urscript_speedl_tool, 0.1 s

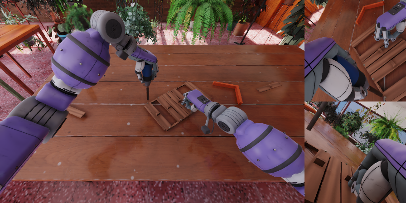R 152 451 369, -27 84 47, -42 -54 73, 0, tips 21 44 80, 18 45 123, 6 44 75, -10 40 66. L -22 312 384, -3 100 -1, -87 -3 -49, 27, tips 18 -27 124, 21 -70 125, 4 -67 124, -12 -65 121. Base. Head 0 50. Camera 478, 0 77 64, 100 0 0

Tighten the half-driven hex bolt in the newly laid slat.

speedl(in_tool([0.000, 0.000, 0.000, 0.00, 0.00, 0.00]), a=5) # right
rq_move(255) # right
set_thumb([0.000, 0.000, 0.000]) # right
set_index([-0.003, 0.014, 0.011]) # right
set_middle([0.000, 0.000, 0.000]) # right
set_ring([0.000, 0.000, 0.000]) # right
speedl(in_tool([0.075, -0.012, -0.059, 0.00, 0.00, 0.00]), a=5) # left
rq_move(224) # left
set_thumb([0.000, 0.000, 0.000]) # left
set_index([0.000, 0.000, 0.000]) # left
set_middle([0.000, 0.000, 0.000]) # left
set_ring([0.000, 0.000, 0.000]) # left
set_base([0.000, 0.000, 0.00])
set_head([0.00, 0.00])
